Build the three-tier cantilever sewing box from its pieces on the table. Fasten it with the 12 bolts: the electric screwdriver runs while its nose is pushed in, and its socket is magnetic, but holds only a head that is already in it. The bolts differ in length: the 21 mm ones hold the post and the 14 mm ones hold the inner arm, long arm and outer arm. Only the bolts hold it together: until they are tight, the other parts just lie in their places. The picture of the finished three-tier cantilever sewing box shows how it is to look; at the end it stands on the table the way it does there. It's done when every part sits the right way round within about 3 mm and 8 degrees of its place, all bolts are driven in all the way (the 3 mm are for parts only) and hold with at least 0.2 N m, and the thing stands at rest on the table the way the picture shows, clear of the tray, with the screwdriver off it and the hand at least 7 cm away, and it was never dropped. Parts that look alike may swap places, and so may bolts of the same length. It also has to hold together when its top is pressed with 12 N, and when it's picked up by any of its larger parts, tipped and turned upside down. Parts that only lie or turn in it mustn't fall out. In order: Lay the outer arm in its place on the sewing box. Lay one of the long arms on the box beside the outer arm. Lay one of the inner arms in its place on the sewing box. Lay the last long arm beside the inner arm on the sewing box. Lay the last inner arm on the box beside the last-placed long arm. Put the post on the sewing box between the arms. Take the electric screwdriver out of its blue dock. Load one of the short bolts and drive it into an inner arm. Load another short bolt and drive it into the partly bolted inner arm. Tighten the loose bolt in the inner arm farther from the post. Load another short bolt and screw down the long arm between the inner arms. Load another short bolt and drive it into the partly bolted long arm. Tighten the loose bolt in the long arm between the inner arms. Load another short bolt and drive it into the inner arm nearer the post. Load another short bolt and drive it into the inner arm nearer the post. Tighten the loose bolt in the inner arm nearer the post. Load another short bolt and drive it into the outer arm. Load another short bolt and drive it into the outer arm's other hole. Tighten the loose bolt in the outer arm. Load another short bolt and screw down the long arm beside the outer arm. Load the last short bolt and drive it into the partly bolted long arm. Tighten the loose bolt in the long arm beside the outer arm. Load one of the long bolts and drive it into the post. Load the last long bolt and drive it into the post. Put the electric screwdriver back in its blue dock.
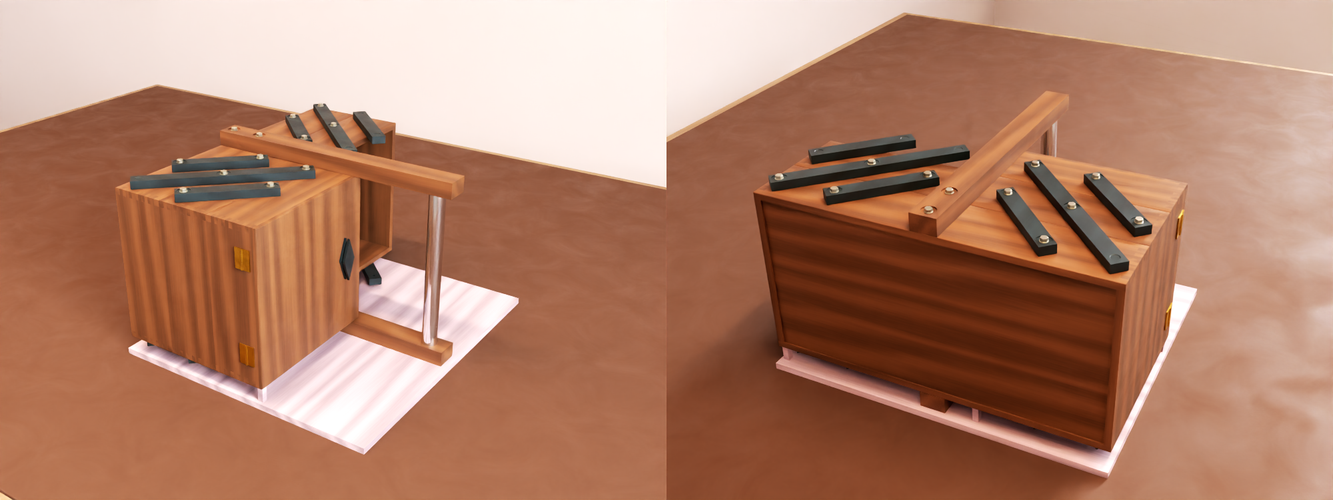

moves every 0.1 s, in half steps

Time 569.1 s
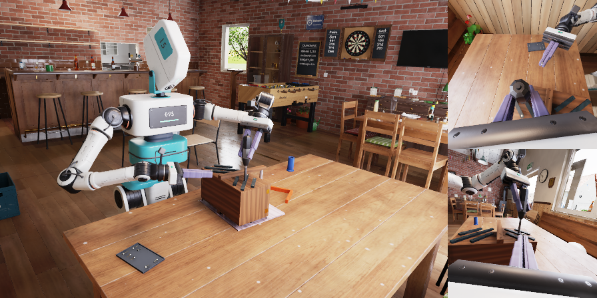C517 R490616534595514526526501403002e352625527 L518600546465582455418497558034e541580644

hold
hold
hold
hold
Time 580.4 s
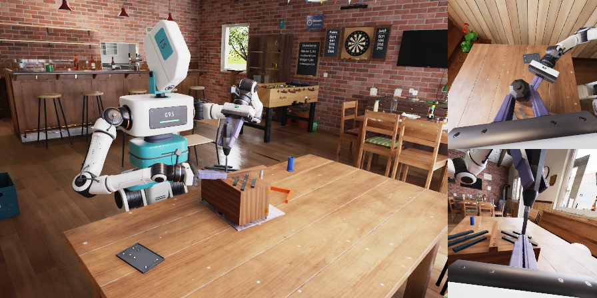C517 R505618538595516526526501403002e367628526 L497586536465583456419497559034e538570630

L500508500
hold
L500506502
L500504502
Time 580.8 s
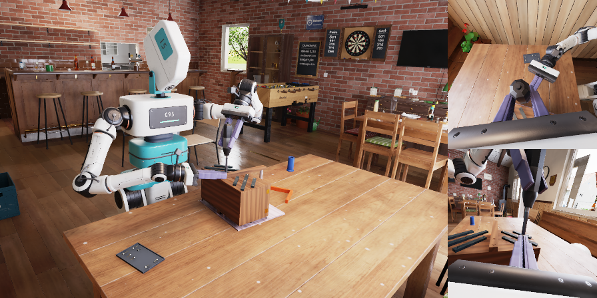C517 R505618538595516526526501403002e367628526 L497586536465583456419497558034e538570630

L500500500
L500498500
L498498500
hold
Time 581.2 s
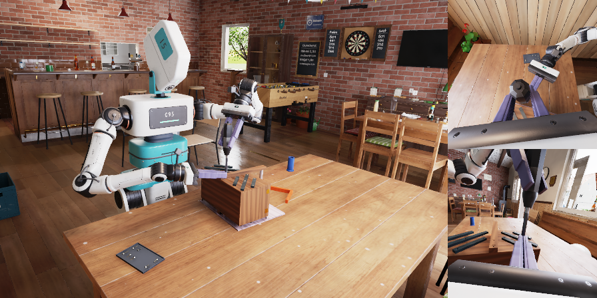C517 R505617538595515526526501403001e367628526 L497586536465583456419497559034e538570630

hold
hold
Le502496506
hold
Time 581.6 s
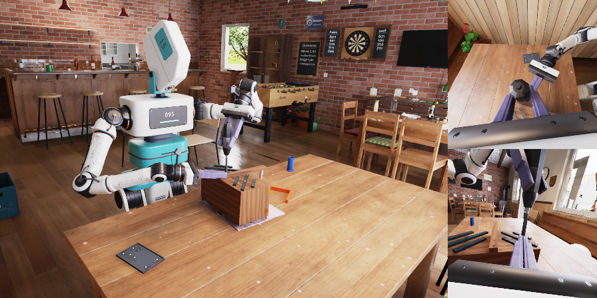C517 R505617538595515526526501404001e367628526 L497586536465583456419497559034e538570630

hold
hold
hold
R500498500500500498500
hold
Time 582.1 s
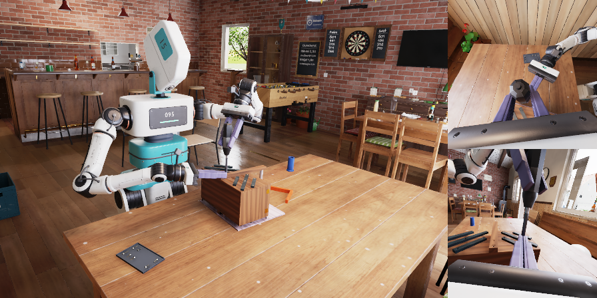C517 R505617538595514526526501404001e367629526 L497586536465583456419497559034e538569630

L500500500
hold
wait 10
R500498500500500500515
R500498500500500500511
